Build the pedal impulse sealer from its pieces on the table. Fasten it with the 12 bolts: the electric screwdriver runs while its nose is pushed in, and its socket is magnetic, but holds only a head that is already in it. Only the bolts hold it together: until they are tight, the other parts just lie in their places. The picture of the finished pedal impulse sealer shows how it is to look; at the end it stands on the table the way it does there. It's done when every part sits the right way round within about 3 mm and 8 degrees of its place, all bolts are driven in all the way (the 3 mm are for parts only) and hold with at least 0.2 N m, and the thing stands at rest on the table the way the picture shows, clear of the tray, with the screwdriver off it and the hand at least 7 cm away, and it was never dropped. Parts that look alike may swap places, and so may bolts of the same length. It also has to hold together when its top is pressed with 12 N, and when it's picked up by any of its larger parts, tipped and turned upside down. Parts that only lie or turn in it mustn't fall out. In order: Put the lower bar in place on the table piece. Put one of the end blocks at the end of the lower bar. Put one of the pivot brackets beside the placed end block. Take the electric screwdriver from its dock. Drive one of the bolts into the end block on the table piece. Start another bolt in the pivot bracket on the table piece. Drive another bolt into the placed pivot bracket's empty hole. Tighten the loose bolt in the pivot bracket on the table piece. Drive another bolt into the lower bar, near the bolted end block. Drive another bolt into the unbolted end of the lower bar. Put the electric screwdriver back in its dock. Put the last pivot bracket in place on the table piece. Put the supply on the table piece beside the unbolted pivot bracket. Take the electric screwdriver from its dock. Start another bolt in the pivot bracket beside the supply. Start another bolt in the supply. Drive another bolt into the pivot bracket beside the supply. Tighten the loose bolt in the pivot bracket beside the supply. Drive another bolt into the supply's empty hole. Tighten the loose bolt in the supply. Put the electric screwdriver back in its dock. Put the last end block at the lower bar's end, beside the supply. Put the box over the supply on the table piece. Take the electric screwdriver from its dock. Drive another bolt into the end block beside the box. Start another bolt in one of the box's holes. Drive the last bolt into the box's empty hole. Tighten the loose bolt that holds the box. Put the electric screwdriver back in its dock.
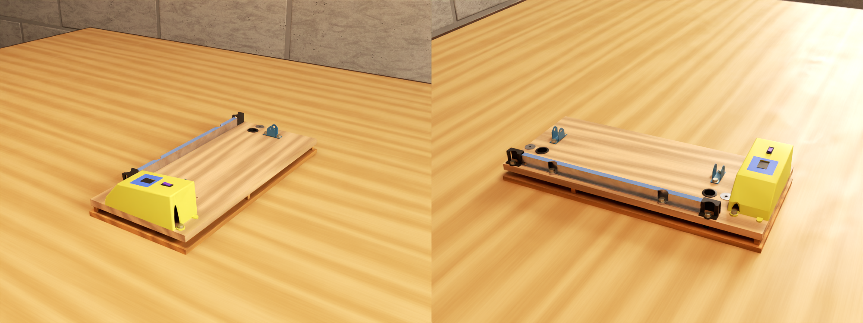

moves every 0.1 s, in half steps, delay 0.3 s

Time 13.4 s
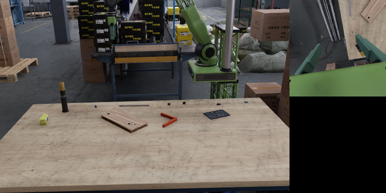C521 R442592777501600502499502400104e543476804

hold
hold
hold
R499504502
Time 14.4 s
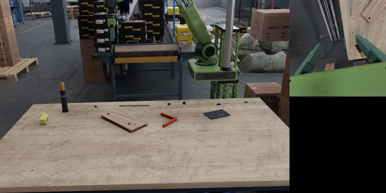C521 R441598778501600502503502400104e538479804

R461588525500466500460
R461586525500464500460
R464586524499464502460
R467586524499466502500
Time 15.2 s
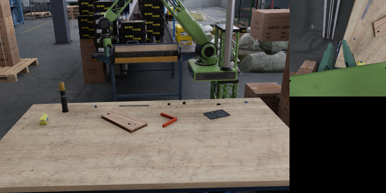C521 R425636789501600502550501413022e510498805

R463586523499466502500
R464588524500466500500
R464588524502466501500
R464586524501466503500
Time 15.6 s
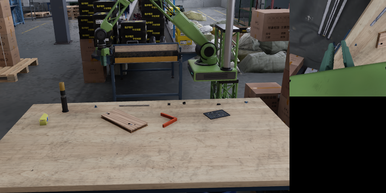C521 R417655794500600502572501430022e496511807

R467582524499468502500
R470576523500472500500
R473564518500480500500
R480552515499488502500
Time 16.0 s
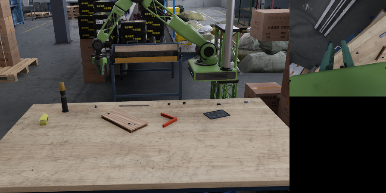C521 R409675799500600502588501452022e483525809

R484538513501494503500
R489526509502496501500
R496512502
hold
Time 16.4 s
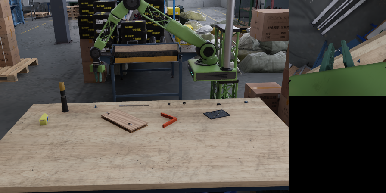C521 R404689804500600501593501464022e476535811

R500500500
hold
hold
B496500503
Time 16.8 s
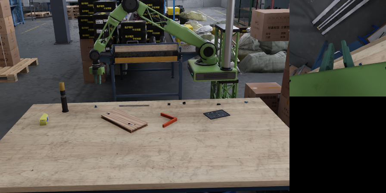C521 R403691804500600502594501465022e475536811

B487500510
B475500520
B463501529
B453502536
B446503541
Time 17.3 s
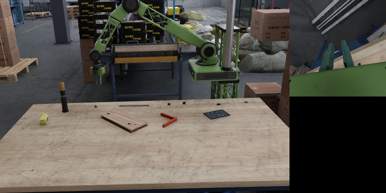C521 R407691799500600502594501467022e481536806

B442505544
B442507545
B444508544
B450509540
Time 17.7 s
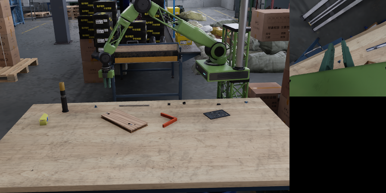C521 R437691768499600502598501480022e507536787

B458510534
B469509526
B480506516
B491502507
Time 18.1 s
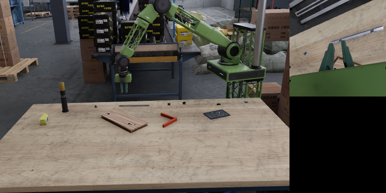C521 R466691744499600502600501491022e536536767

hold
hold
hold
hold
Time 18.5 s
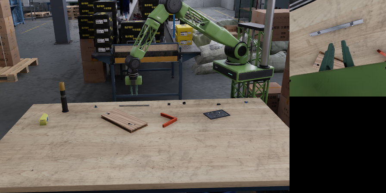C521 R477691734499600502600501495022e543536763

hold
hold
hold
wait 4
R498506499
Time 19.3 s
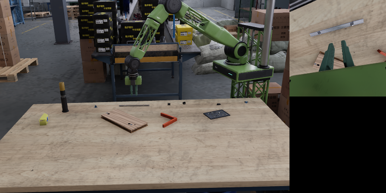C521 R477691734499600501600501495022e543536763

R498518496
R499530494
R500538493500498500500
R499536494
R497530498
R498518499
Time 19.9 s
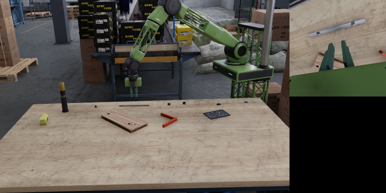C521 R477697733499600501600501496022e541541761

R500506500
hold
hold
hold
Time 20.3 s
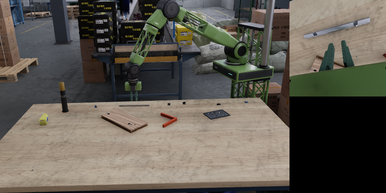C521 R477701733499600501600501496022e539544760

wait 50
R499494502
R499484504500498500500
R502484508500492500500
R500494510500480500500
R499504509500472500503
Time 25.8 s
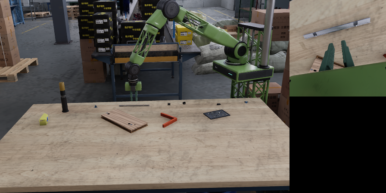C521 R477700733499600501600501496022e540543761

R500506507500468500503
R501506506500466500496
R501508506500466500500
R498508506500466500500
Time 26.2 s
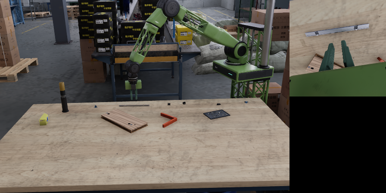C521 R477699735499600501599501516025e540542762

R498506506500464500500
R498506506500464500500
R499508504500466500500
R501508506500466500500
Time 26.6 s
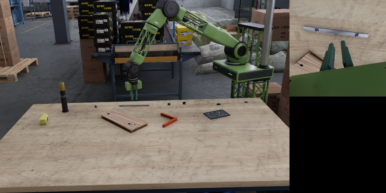C521 R477701737499600501592501538019e539543763

R501508506500466500500
R499506504500466500500
R499508504500466500500
R498508506500466500500
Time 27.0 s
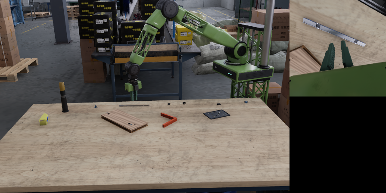C521 R477703738499600500577501564019e538544763

R498508506500466500500
R499508504500466500500
R501508506500466500500
R499508504500466500500
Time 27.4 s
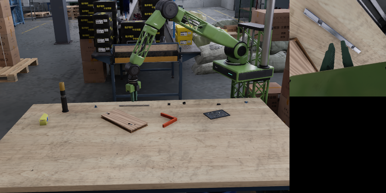C521 R477704739499600500560500580019e537545764

R499508504500466500500
R499508504500466500500
R499508504500468500500
R499508504500470500500
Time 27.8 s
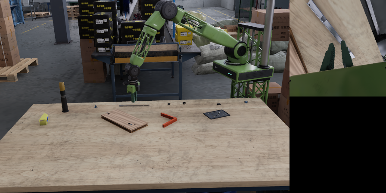C521 R477706740500600500533500594019e536546764

R501508503500476500500
R501510503500482500500
R501514503500488500500
R499514502
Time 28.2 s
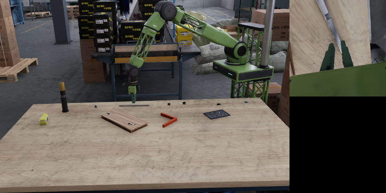C521 R477708742500600500511500599019e535547765

hold
hold
hold
hold
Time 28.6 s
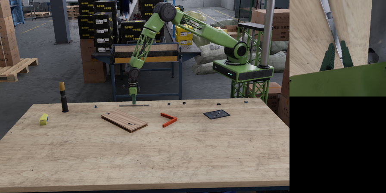C521 R477710742500600500506500600019e534549764

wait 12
R500502500
R500506500500498500500
R498510499
R498510499
R500510500
R499510502
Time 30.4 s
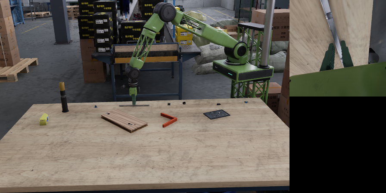C521 R477711742500600500505500600019e534550764

R499510502
R502508501
R502506501
R500504500
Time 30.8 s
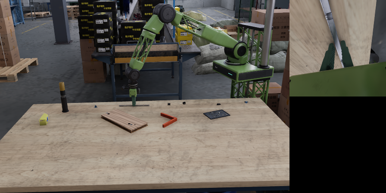C521 R477713742500600500505500600019e533552764

hold
R499502497
hold
R500504500
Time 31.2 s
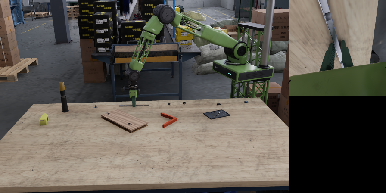C521 R477715742500600500505500600019e533553764

hold
R499504502
R499506502
R500500500
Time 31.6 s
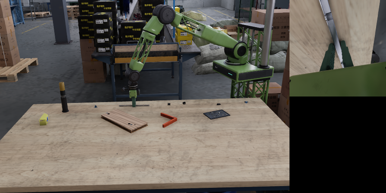C521 R477715742500600499505501600019e533553764

hold
hold
hold
hold
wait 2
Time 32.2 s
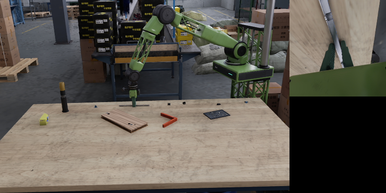C521 R477715742500600500505500600019e533553764

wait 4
R499500502
hold
R500498500
R500496500
R502498501500500500489
hold
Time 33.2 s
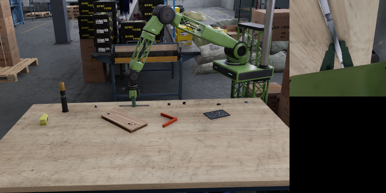C521 R477715742500600500505500600019e533553764

R500500500
hold
hold
hold
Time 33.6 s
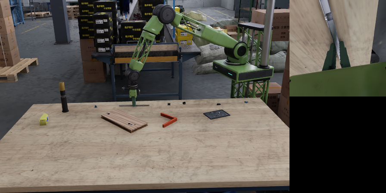C521 R477714742500600500505500600012e533552764

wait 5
R500492500
R498476499
R506458492501504498500
R519448479505512493500
R531454465509518487500
R535470459513524485500
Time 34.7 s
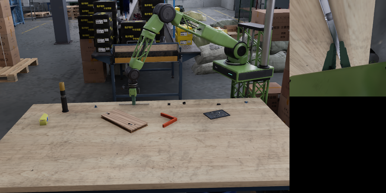C521 R478708741501600500508500600012e535549764

R538488458514526483500
R537496460514528480500
R536500462514528480500
R533500459514528483500
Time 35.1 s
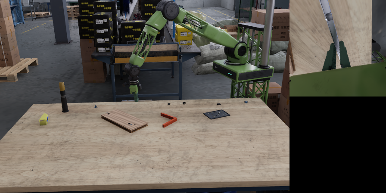C521 R485702733511599507523490597012e539546757

R533498459514528483500
R534498460512528482500
R533500459512528482500
R533498459512526482500
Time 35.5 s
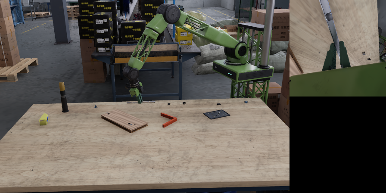C521 R492702724526595514541476588012e540552749

R534500458514528480500
R534498460514528480500
R535498459512528482500
R536498457512528482500
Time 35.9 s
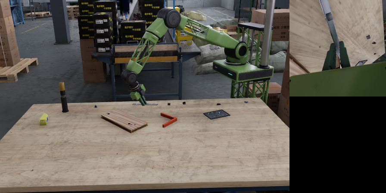C521 R500701715542589516554461574012e539559743

R536498457512528482500
R534498460512528482500
R533498462512528482500
R533498459512528482500
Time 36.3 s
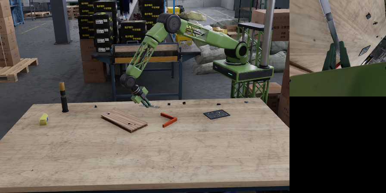C521 R507701705557581514563446557012e539566738

R534498458514528480500
R534498458514528480500
R532498457512528482500
R534498458512528482500
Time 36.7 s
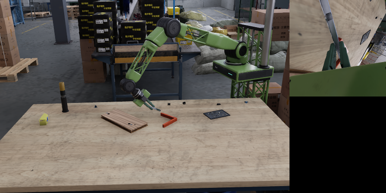C521 R516700695571570508564431534012e538572734

R534500458512528482500
R531498458512530482500
R531498458512528482500
R532500457511526483500
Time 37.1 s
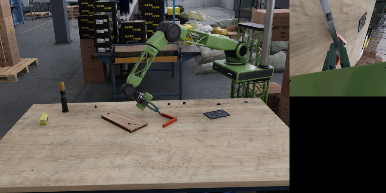C521 R522700687579561500560422515012e538578731

R533504455510524485500
R535508456509522487500
R529516461507516490500
R516522477
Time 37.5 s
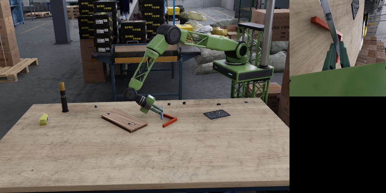C521 R529700677585551488551414496012e538581728

R506520492501502498500
hold
hold
R500500500
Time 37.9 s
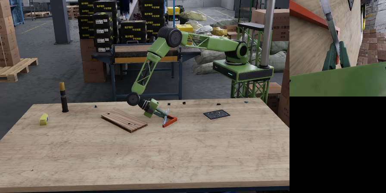C521 R533704671586548484547412489012e539585725

hold
hold
R500502500
R500504500
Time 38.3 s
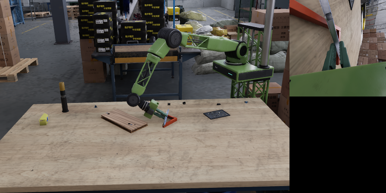C521 R534704671586548484547412490012e539586725

R500504500
R500506500
hold
R502504501
R502502501
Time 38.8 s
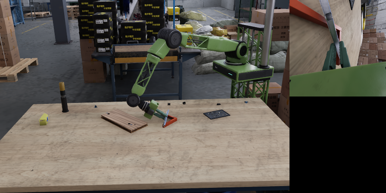C521 R534705671586548484547412490012e539587725

R500502500
R500504500
hold
R500500500500500500500
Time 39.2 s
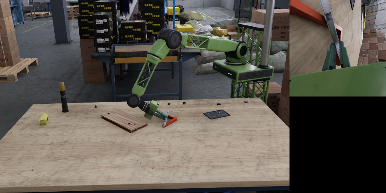C521 R534706671586548484547412490012e539587725

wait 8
R500502500502500501500
R500504500
hold
R497504501500500500514
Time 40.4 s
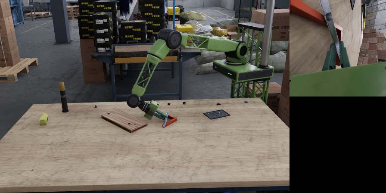C521 R534706671586548484547412490012e539587725

R494506501500500500504
hold
R497500501
R494500501
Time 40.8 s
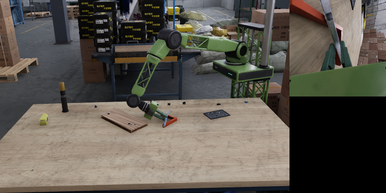C521 R533707672586548484547412490023e538588725

R494498501
R494498501500500500503
R493496500
R492496502
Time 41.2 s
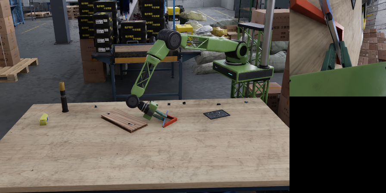C521 R532707672586548484547412490016e538588725

R489494502
R486492503
R485492504
R485490504
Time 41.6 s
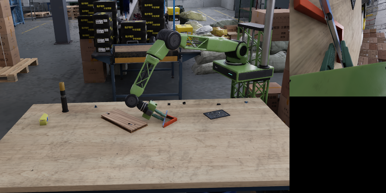C521 R530705672586548484547412490019e538588726

R488480507501500503500
R493472510501500506500
R493472522504502515500
R489484534508504524503
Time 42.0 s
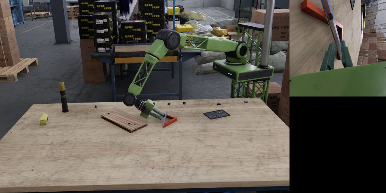C521 R527702673586549484548413490019e537587728

R487488537509504533500
R485496536510504536500
R485498536510504536500
R485498536512504535500
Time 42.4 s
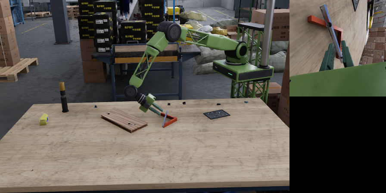C521 R524699680574566485564425484022e540572732

R485498536512504535500
R484498535510504536500
R482496536510504536500
R485496536511504537500
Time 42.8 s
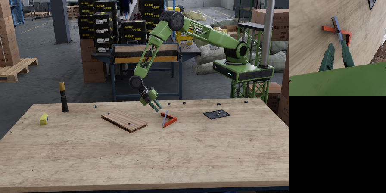C521 R521699687556582488578442477022e545556735

R485494536511504537500
R484492535510504536500
R485496533511504534500
R486498531510504531500
